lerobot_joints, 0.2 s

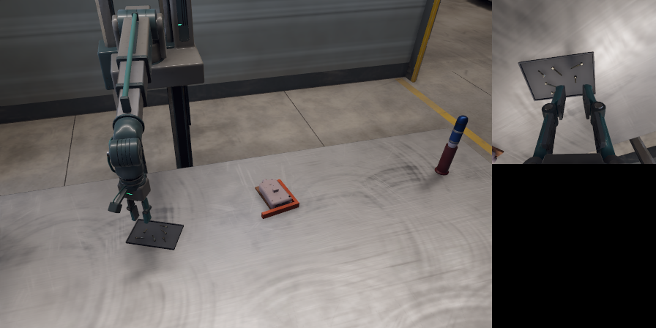R joints 6 82 120 116 0 -82 -156, 734 -77 80, -1 1 -100, -50 -86 0, 26. Torso joints 670. Base. Camera 1572 5 888, -76 21 -62, 26 97 1
{"j1.pos": 6.4, "j2.pos": 82.3, "j3.pos": 119.6, "j4.pos": 116.3, "j5.pos": 0.2, "j6.pos": -82.4, "j7.pos": -156.3, "grip.pos": 27, "t1.pos": 670.0, "forward.pos": 0.0, "left.pos": 0.0, "turn_left.pos": 0.0}

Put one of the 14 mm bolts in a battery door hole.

{"j1.pos": 6.6, "j2.pos": 80.6, "j3.pos": 122.4, "j4.pos": 119.1, "j5.pos": 0.1, "j6.pos": -80.7, "j7.pos": -163.7, "grip.pos": 27, "t1.pos": 670.0, "forward.pos": 0.0, "left.pos": 0.2, "turn_left.pos": 0.0}
